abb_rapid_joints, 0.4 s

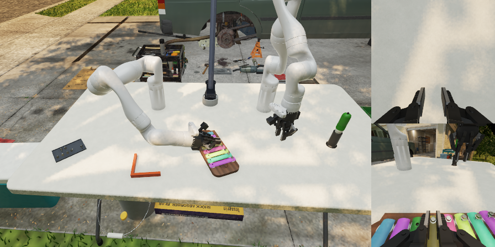R joints -15 77 -42 97 -36 43 140, 410 26 44, -37 86 -36, 92 40 1, 11. L joints 23 26 30 120 -20 39 -95, 420 320 111, 0 0 -100, -91 -41 0, 30. Camera 1209 -29 790, -78 -9 -62, -9 100 -3
T_ROB_R: MoveAbsJ [-14.5,76.7,-41.8,96.9,-35.7,43.2,140.0], vmax, fine, tool0;
T_ROB_R: g_MoveTo 10.6;
T_ROB_L: MoveAbsJ [23.4,25.5,29.5,119.9,-20.0,39.2,-94.6], vmax, fine, tool0;
T_ROB_L: g_MoveTo 29.9;

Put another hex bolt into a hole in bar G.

T_ROB_R: MoveAbsJ [-14.5,76.8,-41.7,96.8,-35.6,43.2,140.0], vmax, fine, tool0;
T_ROB_R: g_MoveTo 25.6;
